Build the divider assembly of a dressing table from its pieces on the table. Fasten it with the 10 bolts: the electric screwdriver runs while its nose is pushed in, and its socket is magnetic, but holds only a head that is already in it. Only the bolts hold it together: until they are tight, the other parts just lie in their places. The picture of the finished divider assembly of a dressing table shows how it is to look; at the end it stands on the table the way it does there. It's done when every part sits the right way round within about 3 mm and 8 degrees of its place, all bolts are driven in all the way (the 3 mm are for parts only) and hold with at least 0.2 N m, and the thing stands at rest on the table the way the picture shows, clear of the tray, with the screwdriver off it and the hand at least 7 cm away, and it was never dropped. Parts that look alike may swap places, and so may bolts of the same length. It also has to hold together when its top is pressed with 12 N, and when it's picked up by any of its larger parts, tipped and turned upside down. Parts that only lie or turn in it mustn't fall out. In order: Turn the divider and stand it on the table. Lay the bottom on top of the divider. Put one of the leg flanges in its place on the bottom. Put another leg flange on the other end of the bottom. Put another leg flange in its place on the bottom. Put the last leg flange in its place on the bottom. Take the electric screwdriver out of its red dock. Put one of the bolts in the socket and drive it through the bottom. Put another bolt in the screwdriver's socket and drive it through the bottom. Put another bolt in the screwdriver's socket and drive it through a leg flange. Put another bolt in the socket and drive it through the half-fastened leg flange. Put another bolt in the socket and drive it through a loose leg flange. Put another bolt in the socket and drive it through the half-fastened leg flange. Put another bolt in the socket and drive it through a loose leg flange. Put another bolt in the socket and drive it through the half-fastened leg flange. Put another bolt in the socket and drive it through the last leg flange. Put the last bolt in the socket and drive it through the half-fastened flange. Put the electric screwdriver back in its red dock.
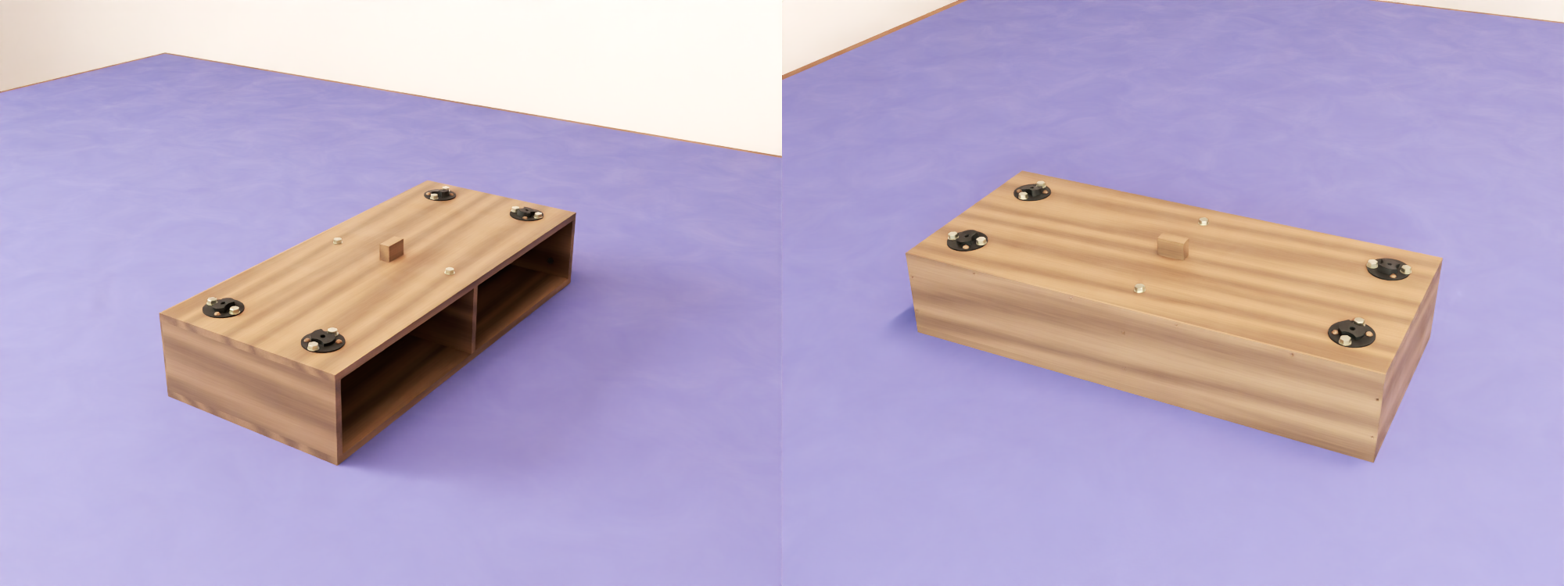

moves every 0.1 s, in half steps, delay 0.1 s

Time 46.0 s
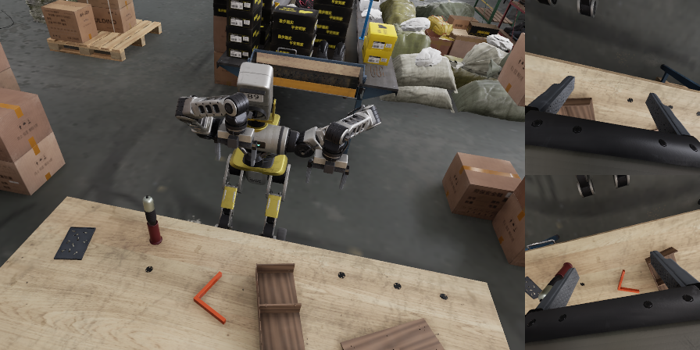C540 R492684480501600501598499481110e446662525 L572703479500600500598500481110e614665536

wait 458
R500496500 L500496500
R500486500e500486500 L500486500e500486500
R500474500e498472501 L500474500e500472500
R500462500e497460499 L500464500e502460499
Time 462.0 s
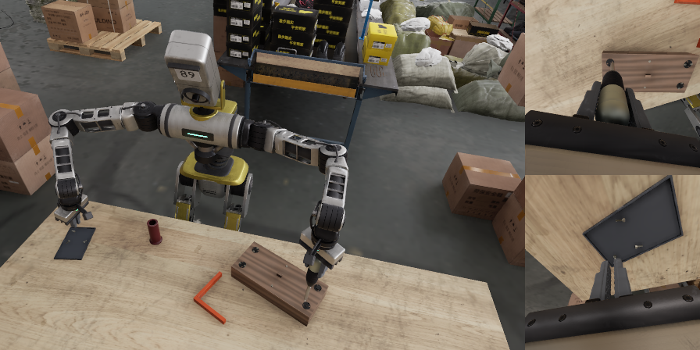C540 R343756462477596513468505405007e332683519 L556706390499600500430500572036e569660460

R465536516498504513500 L500514500
R487530506 L498502501
R498518501
hold
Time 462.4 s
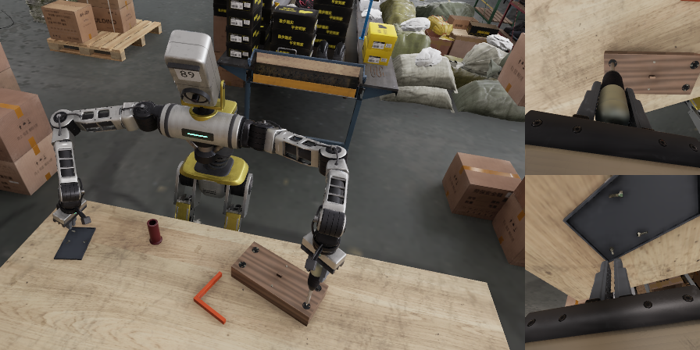C540 R337763465469594512466501406007e332684522 L557710389500600500430500572036e569662460

R500500500498500501500
hold
hold
hold
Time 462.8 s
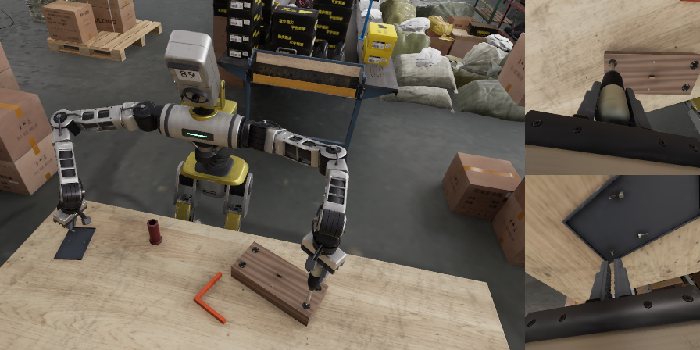C540 R337763465468594511466500406007e332684522 L557710389499600500430500572036e569662460

hold
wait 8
L497502499
L494510496
L492514496
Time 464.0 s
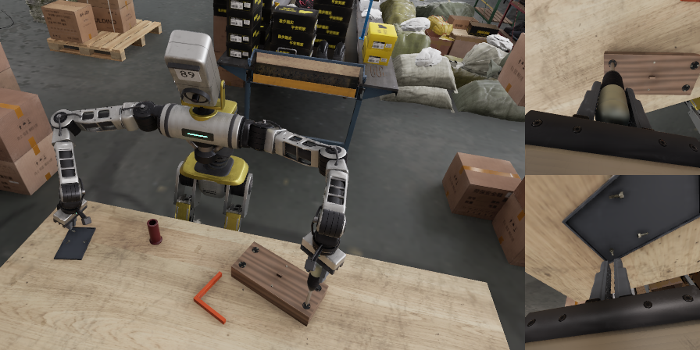C540 R337763465468594511466500406007e332684522 L556710389499600500430500572036e569662460

L495512497
R500500500 L498506501
L500504500
L500504500
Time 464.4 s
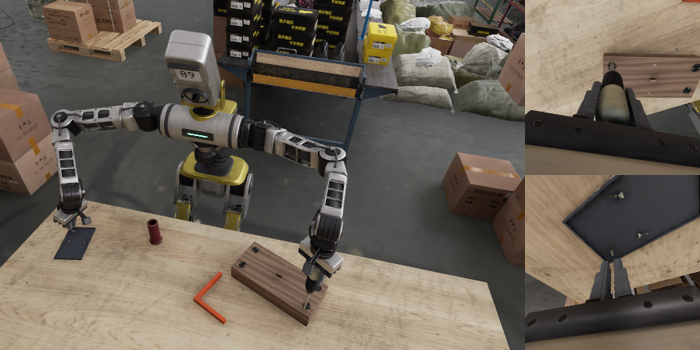C540 R337763465469594511466500406007e332684522 L555713389499600500430500572036e569663460

L500502500
L499500503
L501500502
L500498500
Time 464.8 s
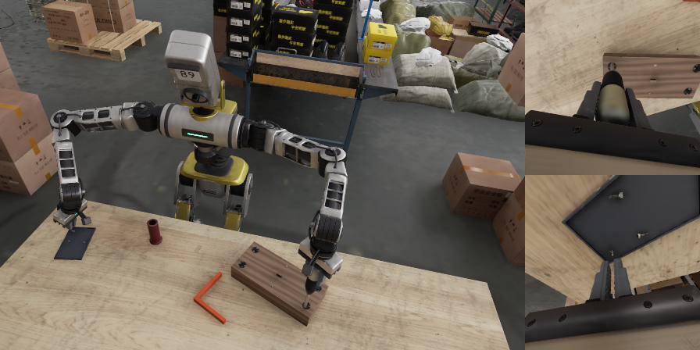C540 R337763465468594511466500406007e332684522 L555714389500600499430500572036e569663460

hold
hold
hold
L500502500
L500506500
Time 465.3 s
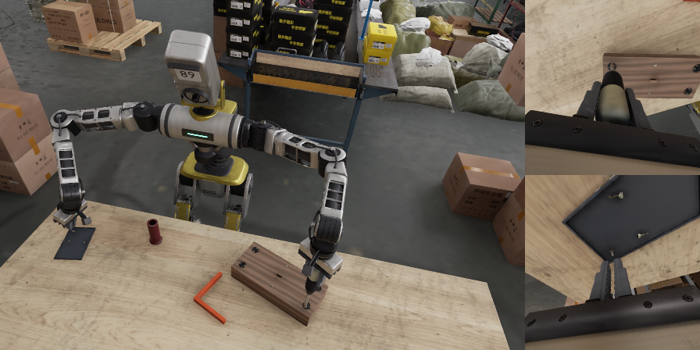C540 R337763465468594511466500406007e332684522 L555714389499600500430500572036e569663460

L501506502
L500506500
L500510500
L500512500
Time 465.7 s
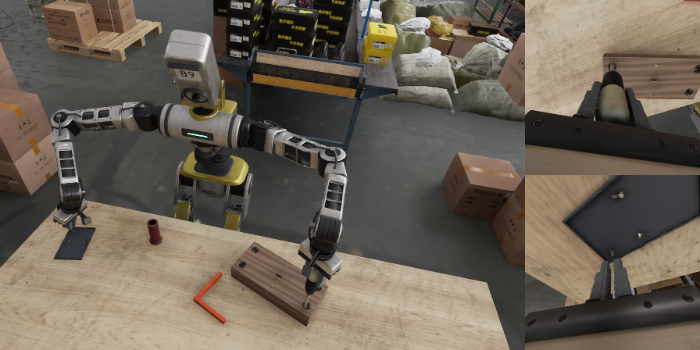C540 R337763465469594511466500406007e332684522 L555715389500600499430500572036e569664460

L500512500
L500512500
hold
L500510500
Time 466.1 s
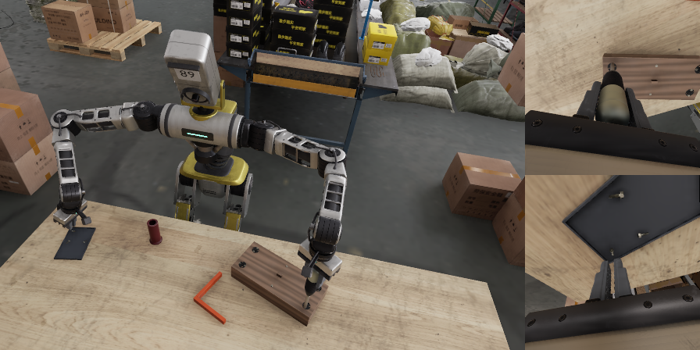C540 R337763465469594511466500406007e332684522 L555716389500600499430500572036e569664460

hold
hold
L500512500
hold
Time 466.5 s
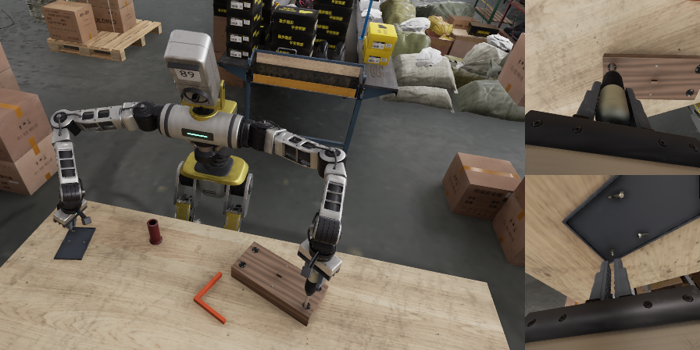C540 R337763465469594511466500406007e332684522 L555716389500600499430500572036e569664459

hold
hold
hold
hold
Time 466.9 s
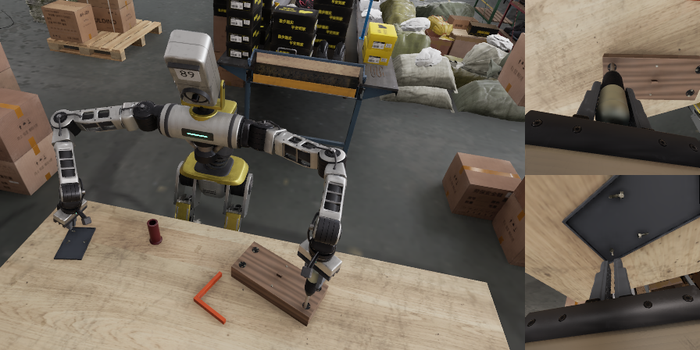C540 R337763465469594511466500406007e332684522 L555716389500600499430500572036e569664459

hold
hold
hold
hold
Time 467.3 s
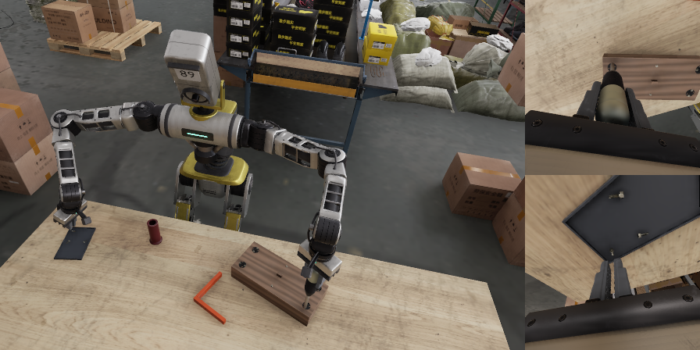C540 R337763465469594511466500406007e332684522 L555716389500600499430500572036e569664459

hold
hold
hold
hold
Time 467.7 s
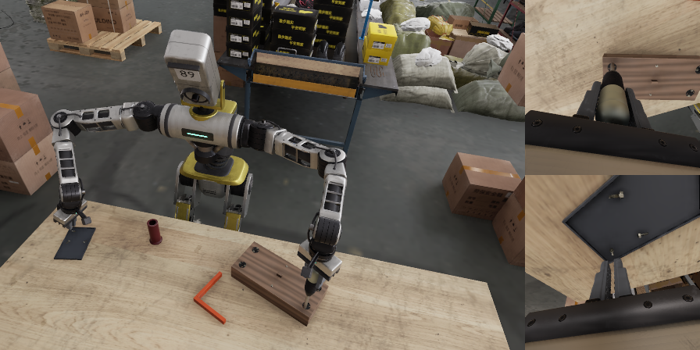C540 R337763465469594511466500406007e332684522 L555716389500600499430500572036e569664459

hold
hold
hold
hold
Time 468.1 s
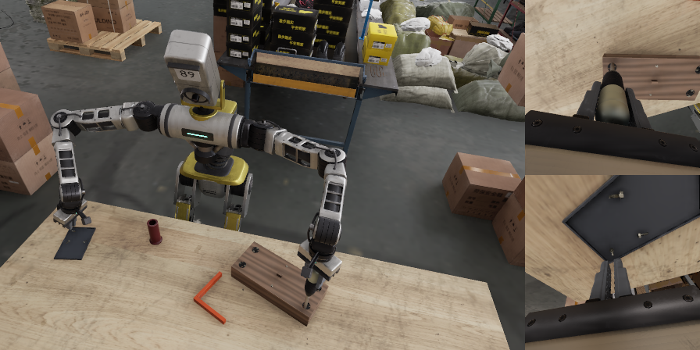C540 R337763465469594511466500406007e332684522 L555716389500600499430500572036e569664459

hold
hold
hold
hold
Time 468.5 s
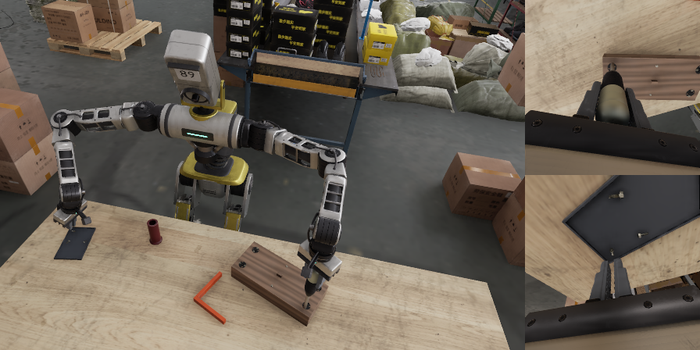C540 R337763465469594511466500406007e332684522 L555717389500600499430500572036e569664460

hold
hold
hold
hold
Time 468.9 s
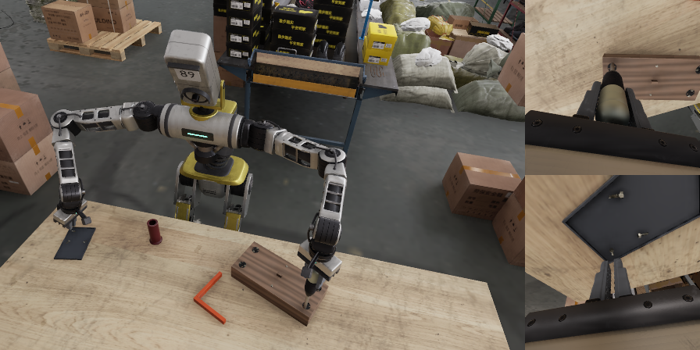C540 R337763465469594511466500406007e332684522 L555717389500600499430500572036e569664460

hold
hold
hold
hold
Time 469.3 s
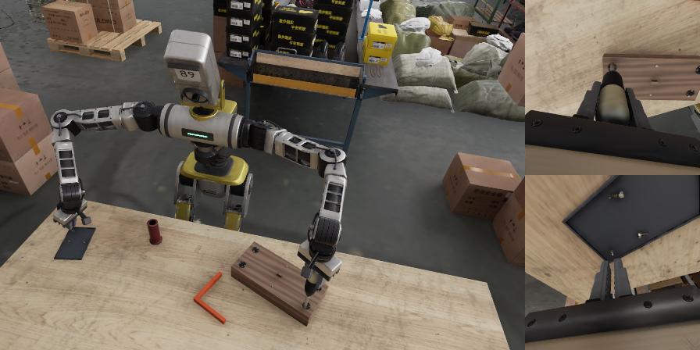C540 R337763465469594511466500406007e332684522 L555717389500600499430500572036e569664460

L500508500
hold
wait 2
L500504500
L502502499
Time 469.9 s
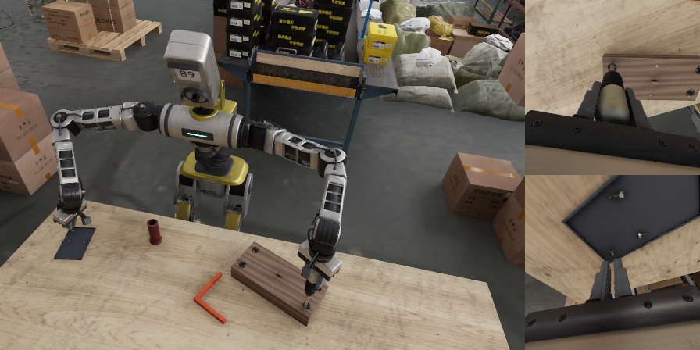C540 R337763465469594511466500406007e332684522 L555717389500600499430500572036e569664460

L502500499
L500500500
L500500500
hold
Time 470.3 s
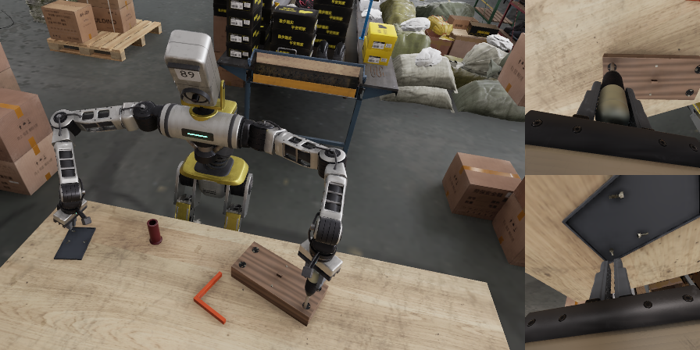C540 R337763465469594511466500406007e332684522 L555716389500600500430500572036e569664460

hold
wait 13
R500504500 L498500501
R496516499 L494500502499500496500
R493528498500502500500 L487500504497500491500
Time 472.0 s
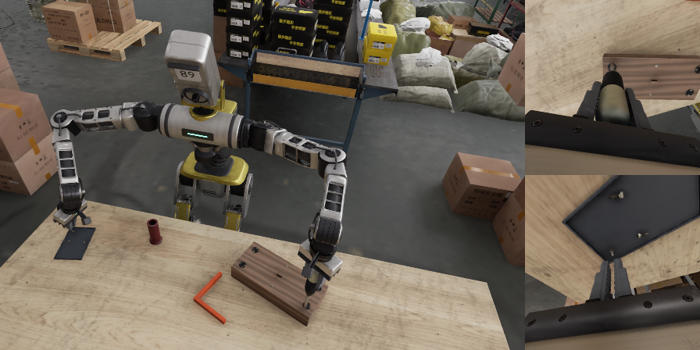C540 R337764465469594511466500406007e332684522 L555716389500600499430500572036e569664460

R493528498 L480502509495500485500
R498520501 L474502511492500482500
L470504512491500480500
R500504500500500500493 L470506510490500478500e493488498
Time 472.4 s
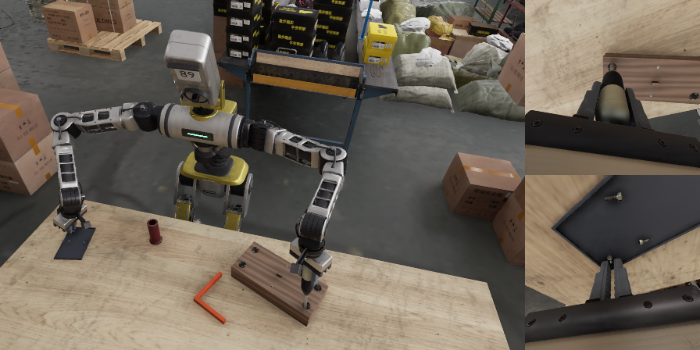C540 R336769465469594512465500406007e332686520 L551716390511599495431511571036e570663461

R500504500e500494494 L470508510492500477500
L472508511493500479500
L478508510494500483500
L482506508496500487500
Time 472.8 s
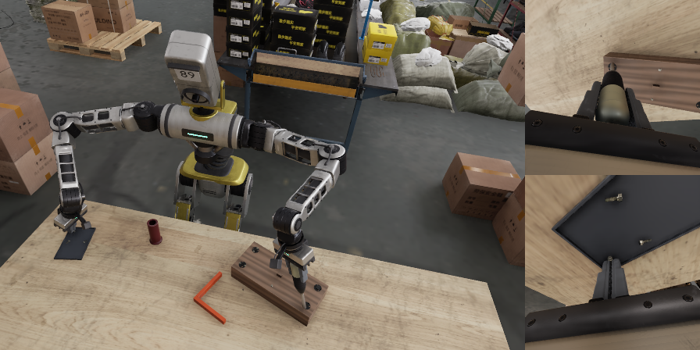C540 R336769465469594512465500406002e332685519 L545718393527596489434527570036e568660460

L487502506497500492500
R501498502 L492496503499500496500
R503478501 L498488501
R513460494503498495500 L498476501502498499500
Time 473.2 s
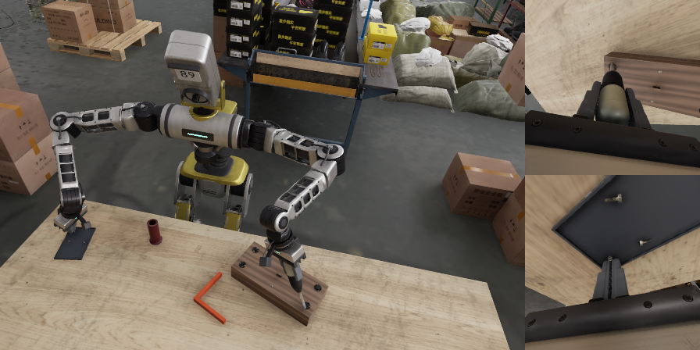C540 R336769465469594512465500406002e332685520 L542718394534593486436534569036e567660459

R542458482503496484500 L498460501
R571466472506492473500 L489452504500502500500
R589474464506490466500 L464452512501502504500
R598480459505490465500 L435456520504504505500
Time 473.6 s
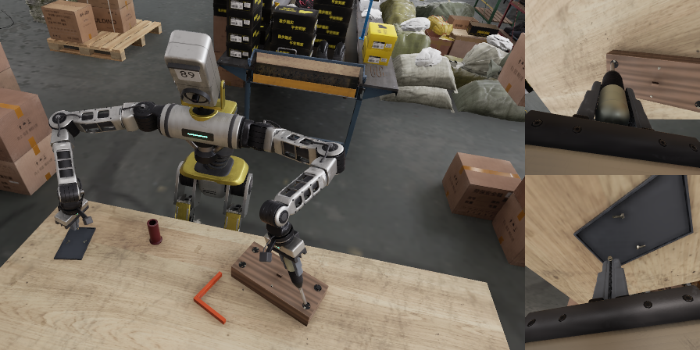C540 R345760462479597513468506405002e332683518 L541711394534593487436533569036e566658459

R600484458504490463500 L415462524505504509500
R598482459502490461500 L408468527506504511500
R598480459500490462500e514504455 L408470529506504511500
R597480457500490462500 L408470529505506509500
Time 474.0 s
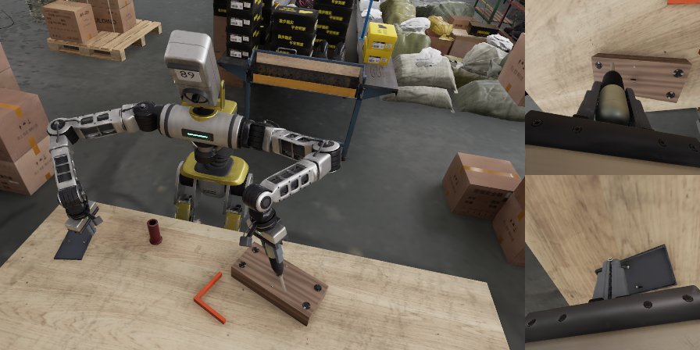C540 R366756453505599516479516404002e335685508 L525703399528596489436527572036e561654455

R597478457500490462500 L408470527505506509500
R598480459498490463500 L406470528506506511500e456476481
R597478457496492463500 L406472528506504511500
R598476459496492463500 L408472527504504511500
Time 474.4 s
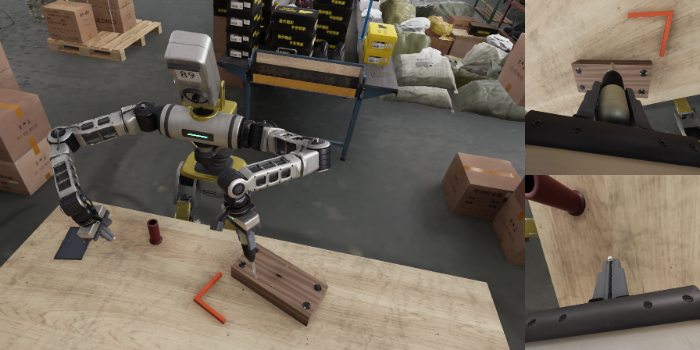C540 R388752443531594517492520402002e339688498 L504697405520598492438519576036e552649450

R597478461495492461500 L408472527504506511500
R597478461494492462500 L408470527506506511500
R596478459494492462500 L408470529506504511500
R595478457492492463500e539524459 L408470529504504511500e444478491
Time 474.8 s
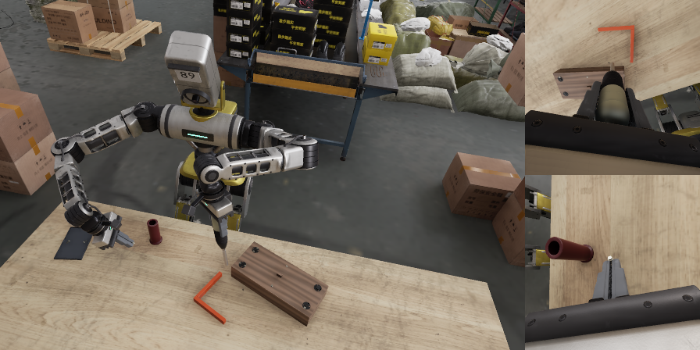C540 R409746435555582517503518402002e346693489 L484691411512599495439511579036e541645446

R595476457492494463500 L408470529504506511500
R595474457492496463500 L408470529504506511500
R595476457490496463500 L418478526503504509500
R592476460490496465500 L435492520503502508500
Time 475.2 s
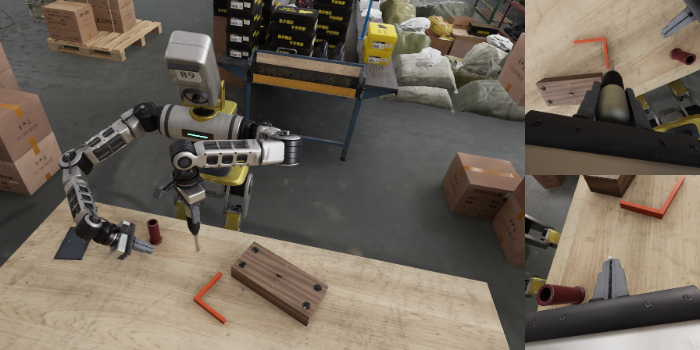C540 R430741425575565516513510401002e355699480 L464685417503600498442503581036e528642444

R585476469492498471500 L461510511502502506500
R571476480494500481500 L486520503
R552480493495500491500 L498512501
R534484501
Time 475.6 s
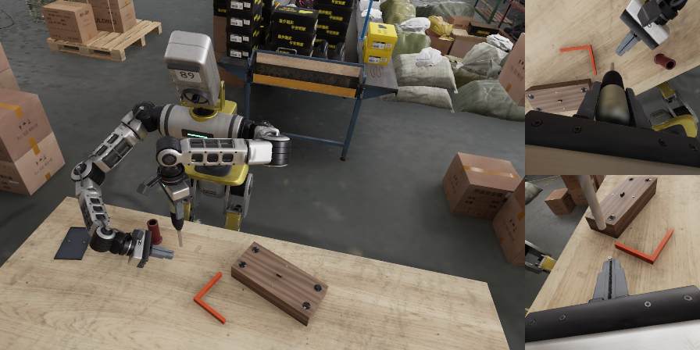C540 R448736419586548515516501401002e366705474 L454687420500600500443500582036e522642443

hold
R503498501 L500498500
hold
hold
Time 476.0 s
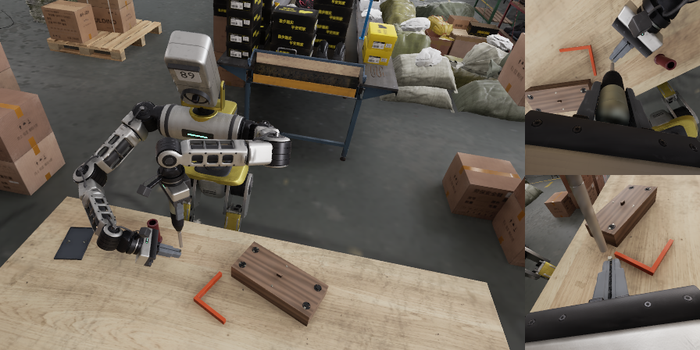C540 R453734419587548514516500401002e368705473 L454687420500600500443500582036e522643443

hold
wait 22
L500500500500494500500
L497504499500482500500
L497506497500474500500
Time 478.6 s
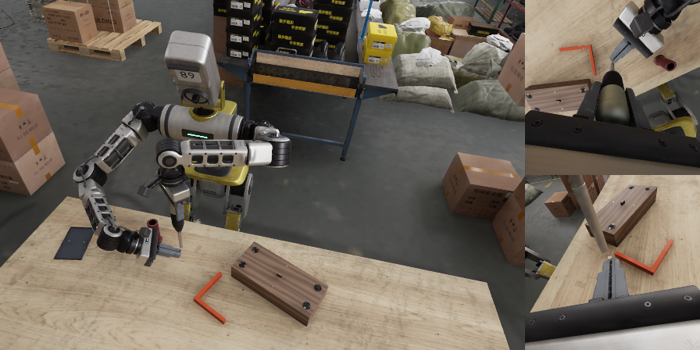C540 R453734419587548514516500401002e367705473 L454688420500600500440500580036e522643443

L496506495500472500500
R500498500 L496508495500476500500
L497510497500484500500
L499508498500490500500
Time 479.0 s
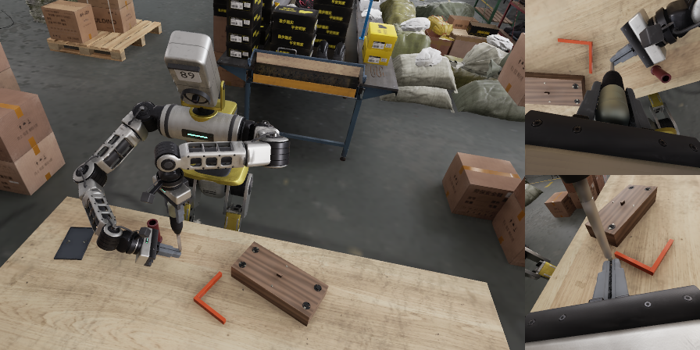C540 R453734419587548514516500401002e367705473 L454690419500600500426500567036e521643443

L501504497
L504500499
L505498503
L502498506
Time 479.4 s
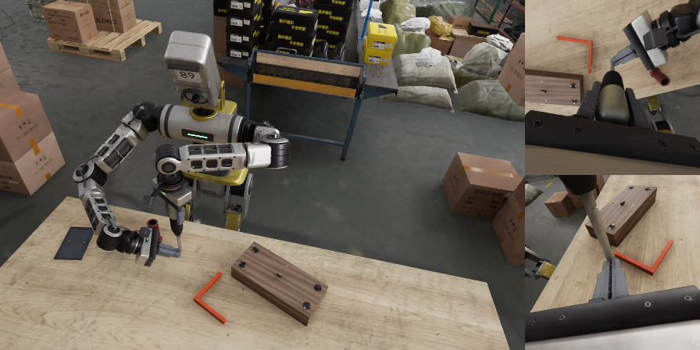C540 R453734419587548514516500401002e367705473 L454691418499600500424499565036e521643442

L497498505
L495498504
L496498501
L497498499
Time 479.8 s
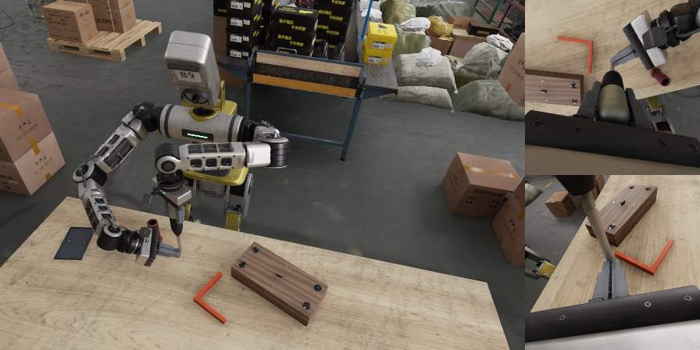C540 R453734419587548514516500401002e367705473 L453691419500600499424501565036e521643442

L499498496
L501498497
hold
L503496501
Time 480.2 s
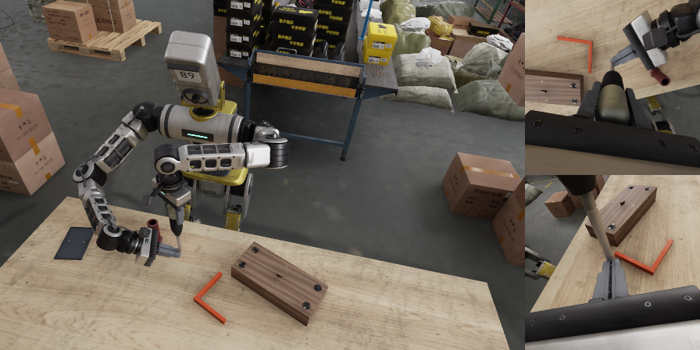C540 R453734419587548514516500401002e367705473 L453691419500600500424500565036e521643442

hold
L501498502500496500500
L501498502500488500500
L500500500500498500500
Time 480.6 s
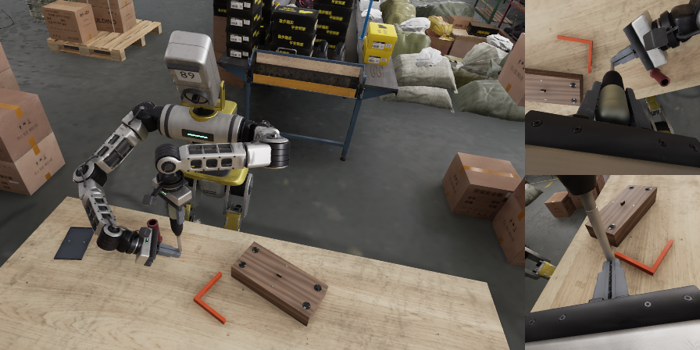C540 R453734419587548514516500401002e367705473 L454691419500600500423500563036e521643442

L500500500500518500500e499498503
L500500500500518500500
L500498500500500500500
L500498500500490500500
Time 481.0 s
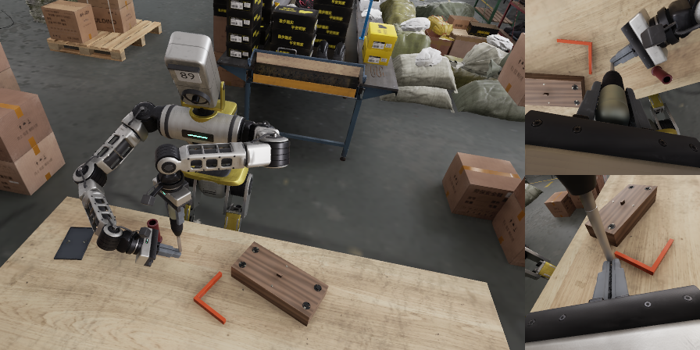C540 R453734419587548514516500401002e367705473 L454691419499600500427500568036e521643443

hold
hold
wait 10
R500500500499500498515
R500500500499500498507
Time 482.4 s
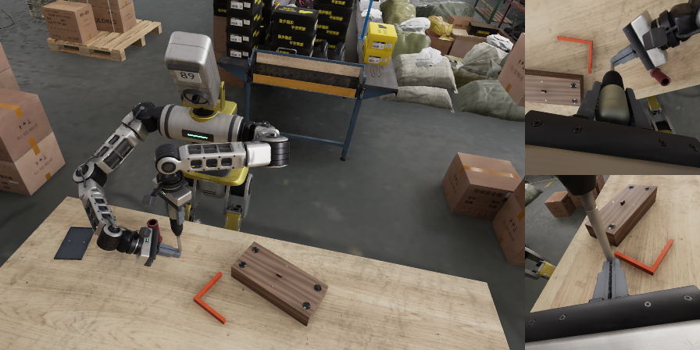C540 R453734419587548514516500401002e367705473 L454691419500600500424500565036e521643443

hold
hold
hold
hold
R496502499 L500494500
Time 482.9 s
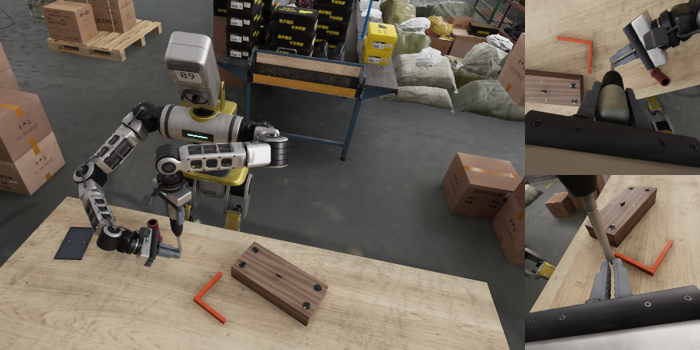C540 R453734419587547514516500401007e367705473 L454691419500600500424500565036e521643443

R478504499 L506478500
R457506498499500503500 L516464497
R432512504491498510500e463484521 L547476488
R413516512480496515500 L576498483
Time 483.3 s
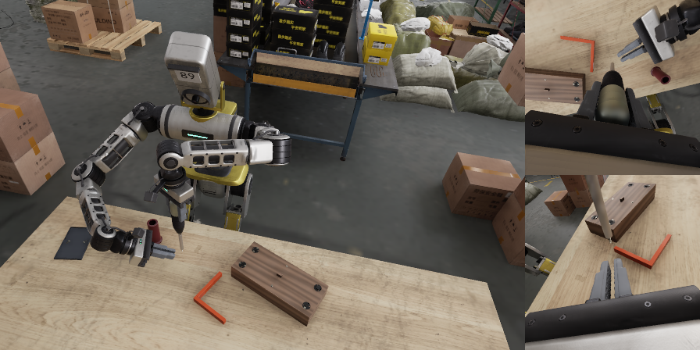C540 R446735418586549513516499401007e365705474 L456687418499600500424500565036e522642443

R404522522472494522500 L594510479
R400524529465490529500 L598512478
R399524532465488533500 L600512477
R398524530467486534500 L599514475
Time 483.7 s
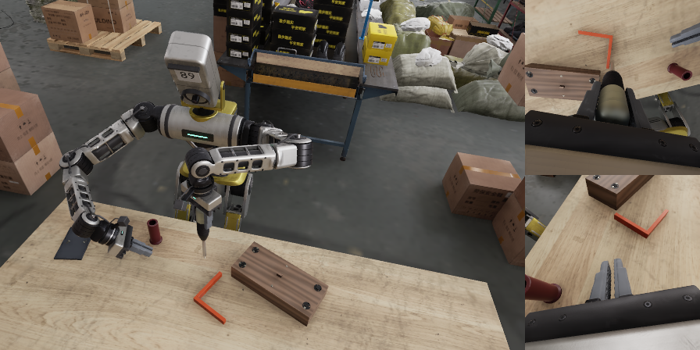C540 R425740423575566504523480405007e352701484 L477689413499600500424500565036e538645446

R396524531469484534500 L599514475e565518524
R394522531472484535500 L598514478
R397520533472482535500 L598514478
R399522532472482537500 L600516477
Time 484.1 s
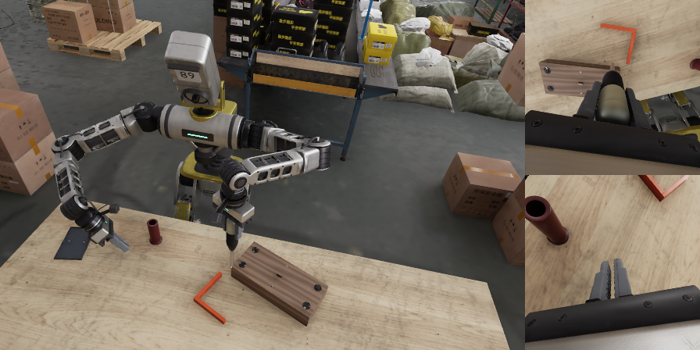C540 R402745430556583494541467415007e341695496 L498693408499600500424500565036e553649451

R396522531475480538500 L600516477
R396520531479480537500 L598516478
R397520533481480538500 L597514476
R395520533482480540500 L599512475e532514527
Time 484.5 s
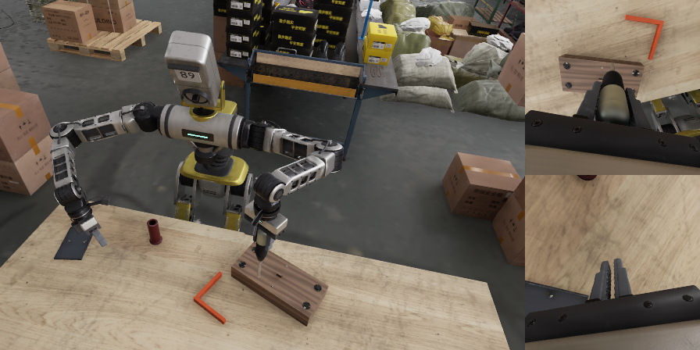C540 R380749437533593484562466429007e335690510 L520697403499600500424499565036e564655457

R394518531482478540500 L600512477
R394518531484478541500 L598512478
R394518531489478542500 L598514478
R399520532491478541500 L595514476
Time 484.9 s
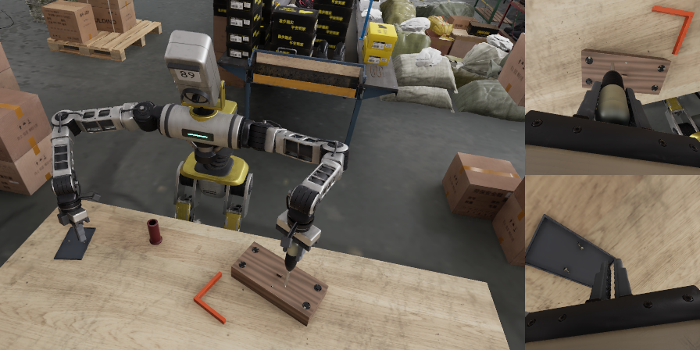C540 R357753443507597475581480445007e332685523 L542700398499600500424499565036e570659462

R410526528491482537500 L583520478
R429532522493486530500 L568526483
R458536514498492518500 L540530488
R483534506 L515530495
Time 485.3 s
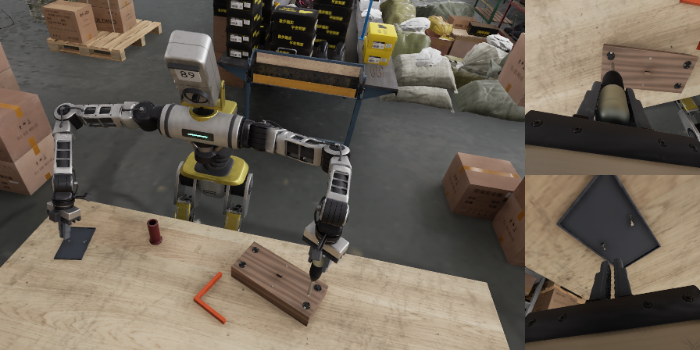C540 R339760449487594469590498456007e331683531 L559706394499600500424500565036e572662464

R496522501 L500518500
L498504501
hold
hold
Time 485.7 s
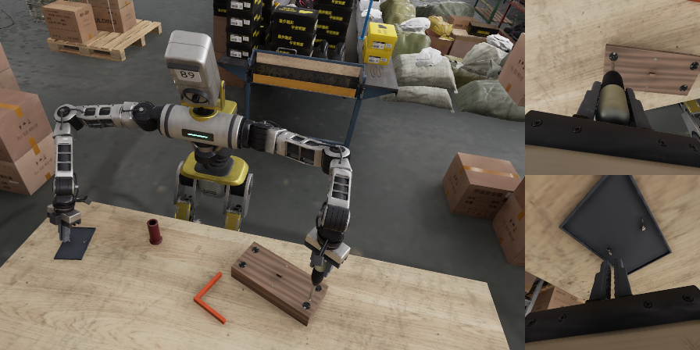C540 R338763449486594469590499457007e331684531 L560709394499600500424500565036e573664464

hold
hold
hold
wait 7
L497502499
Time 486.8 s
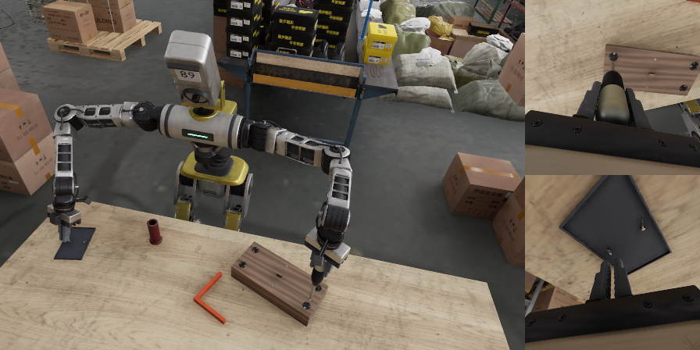C540 R338763449486594469590499457007e331684531 L560709393499600500424500565036e573664464

L494512496
L494516496
L497512497
L498508501
